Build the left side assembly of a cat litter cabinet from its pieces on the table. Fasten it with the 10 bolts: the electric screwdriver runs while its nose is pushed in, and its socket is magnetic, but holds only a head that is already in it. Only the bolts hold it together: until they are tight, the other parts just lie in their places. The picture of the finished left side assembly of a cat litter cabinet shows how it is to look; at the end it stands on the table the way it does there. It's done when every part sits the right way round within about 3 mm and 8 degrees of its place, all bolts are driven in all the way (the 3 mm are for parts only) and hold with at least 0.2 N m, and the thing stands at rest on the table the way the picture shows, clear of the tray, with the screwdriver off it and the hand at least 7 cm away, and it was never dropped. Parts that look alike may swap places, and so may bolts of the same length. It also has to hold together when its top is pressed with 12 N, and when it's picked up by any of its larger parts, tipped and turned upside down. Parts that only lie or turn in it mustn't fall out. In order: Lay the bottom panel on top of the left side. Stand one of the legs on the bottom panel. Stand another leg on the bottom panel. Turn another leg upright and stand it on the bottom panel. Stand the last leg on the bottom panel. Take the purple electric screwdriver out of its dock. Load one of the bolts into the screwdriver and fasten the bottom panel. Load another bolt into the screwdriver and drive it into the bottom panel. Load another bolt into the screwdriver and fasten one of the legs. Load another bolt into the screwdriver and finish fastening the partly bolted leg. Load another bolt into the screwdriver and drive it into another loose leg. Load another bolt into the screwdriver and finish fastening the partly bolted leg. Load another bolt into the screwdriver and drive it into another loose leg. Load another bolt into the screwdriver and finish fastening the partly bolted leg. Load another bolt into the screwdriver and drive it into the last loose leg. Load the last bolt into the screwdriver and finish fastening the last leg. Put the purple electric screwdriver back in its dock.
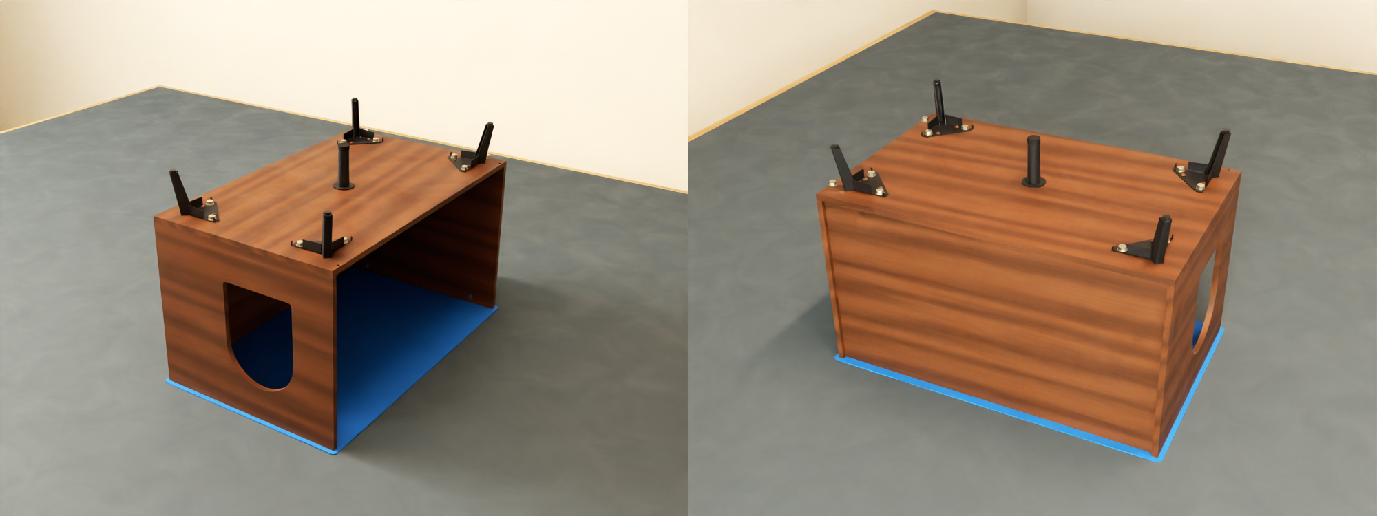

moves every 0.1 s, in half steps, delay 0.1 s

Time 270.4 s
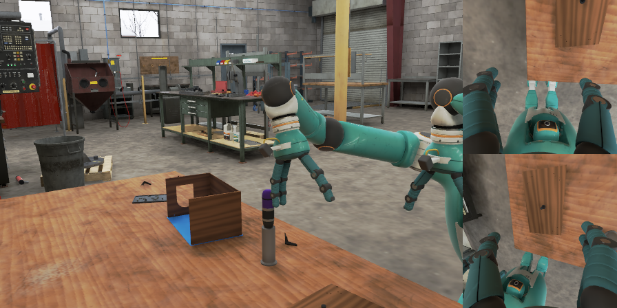C512 R535569467519595477440530574126t500425646i512574647m488574647e562546536 L602574450500600500447500585126t500575645i512426647m488426647e654531398

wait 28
Rt500501500i500499500m500499500 Lt500499500i500501500m500501500
R500512500t500509500i500491500m500491500 L492506498t500491500i500509500m500509500
R498530501t500512500i500488500m500488500e494508516 L482516495504498502500t500488500i500512500m500512500
R497558502t500511500i500489500m500489500 L466530491505496504500t500489500i500511500m500511500
R497582502t500508499i500490499m500490499 L449544488507496507500t500492500i500511500m500511500
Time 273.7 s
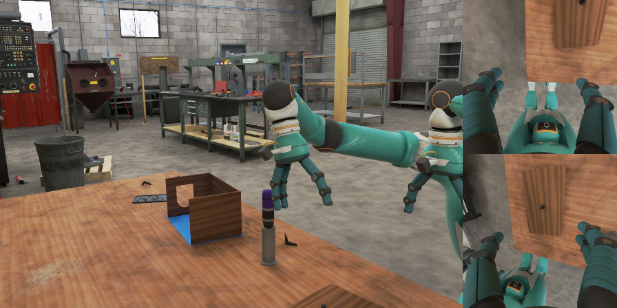C512 R535572467519595477440530574115t500433646i512565647m488565647e562547537 L600576450500600501447499585116t500567646i512434647m488434647e653531398

R498604504t500506500i500489500m500489500 L436560486510496508500t500493500i500511500m500511500
R499602503t500506500i500489500m500489500 L431560485511494510500t500494500i500511500m500511500
R498604504t500506500i500488500m500488500 L428564485511494510500t500494500i500511500m500511500
R495602503t500507500i500489496m500489496 L427566483511494510500t500494499i500511496m500511496
